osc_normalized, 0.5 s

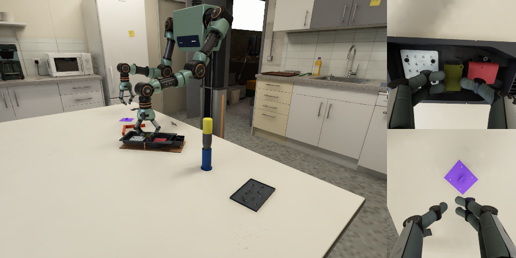R 456 -281 873, 0 0 -100, 100 1 0, 14, tips 0 -16 146, 12 15 147, -12 15 147. L 567 235 811, 0 1 -100, -67 74 1, 25, tips 0 23 130, 12 -18 131, -12 -19 130. Base. Camera 1015 1163 1221, -59 -73 -35, -78 63 0

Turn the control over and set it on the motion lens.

[0.000, 0.000, 0.000, 0.000, 0.000, 0.000, 0.78, 0.000, 0.000, 0.000, 0.000, 0.000, 0.000, 0.000, 0.000, 0.000, -0.006, 0.003, -0.078, 0.010, -0.006, 0.000, 0.66, 0.000, 0.000, 0.000, 0.000, 0.000, 0.000, 0.000, 0.000, 0.000, 0.000, 0.000, 0.000]
